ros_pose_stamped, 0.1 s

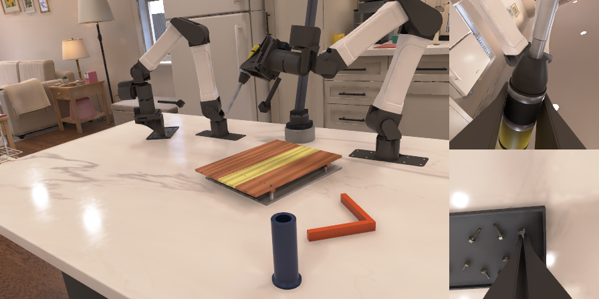R 162 -499 15, 0 0 -100, 79 62 0, 2. L 198 -57 265, -26 -96 10, 79 -16 60, 32. Camera 1110 585 411, -73 -60 -32, -61 79 -10
right_pose: {position: {x: 0.1617, y: -0.4987, z: 0.0151}, orientation: {x: -0.438, y: -0.899, z: 0.000, w: 0.001}}
right_gripper: {position: 0.0017}
left_pose: {position: {x: 0.1981, y: -0.0571, z: 0.2653}, orientation: {x: 0.636, y: 0.217, z: -0.417, w: 0.612}}
left_gripper: {position: 0.0317}

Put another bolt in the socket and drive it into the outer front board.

right_pose: {position: {x: 0.1614, y: -0.4980, z: 0.0166}, orientation: {x: -0.438, y: -0.899, z: -0.002, w: 0.003}}
right_gripper: {position: 0.0000}
left_pose: {position: {x: 0.1982, y: -0.0571, z: 0.2655}, orientation: {x: 0.636, y: 0.217, z: -0.417, w: 0.613}}
left_gripper: {position: 0.0265}
